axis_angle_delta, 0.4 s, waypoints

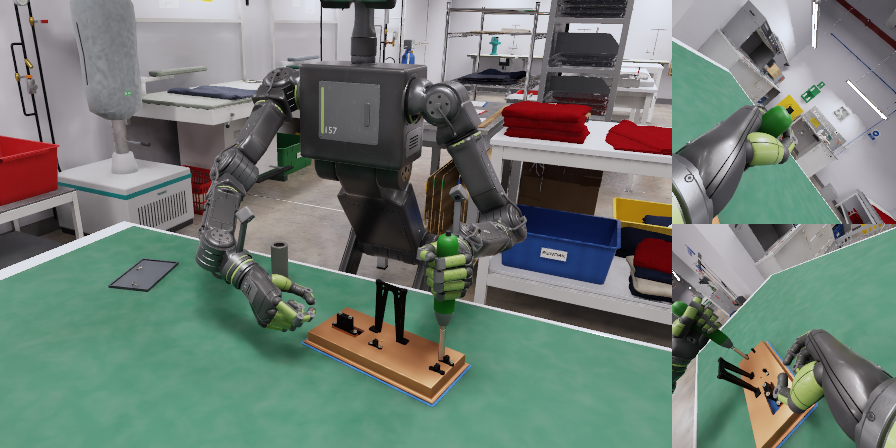R 553 166 89, -51 78 -37, 86 49 -13, 4, tips 17 33 106, 18 61 108, 7 43 74, -10 40 66, -21 39 60. L 569 345 214, 85 -52 4, -51 -85 -13, 0, tips 35 -63 103, 20 -36 70, 6 -35 70, -9 -31 65, -21 -30 63. Base. Camera 1270 567 562, -83 -42 -36, -46 89 1

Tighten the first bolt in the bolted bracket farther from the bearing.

right position: 0.0 0.0 0.0; gripper: 0.5; thumb: 0.0 0.0 0.0; index: 0.0 0.0 0.0; middle: 0.0 0.0 0.0; ring: 0.0 -0.1 0.0; little: 0.0 0.0 0.0
left position: 0.0 0.0 -0.1; rotation: -0.57 -0.82 -0.10 0.8; thumb: -0.1 -0.2 -0.2; index: 0.0 -0.8 -1.4; middle: -0.1 -1.1 -1.2; ring: -0.2 -1.2 -1.1; little: -0.1 -0.9 -1.6
base: 0.0 0.0 0.0
